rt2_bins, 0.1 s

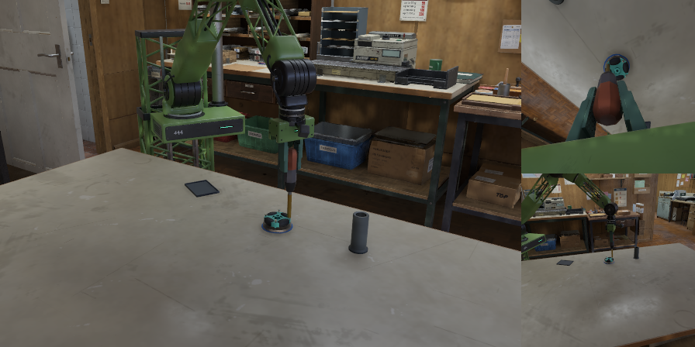R 953 19 167, 0 0 -100, 13 -99 0, 31. Base. Camera 1985 -552 599, -85 40 -35, 42 91 0

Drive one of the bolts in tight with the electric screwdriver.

0 128 128 128 128 128 128 255 128 128 128
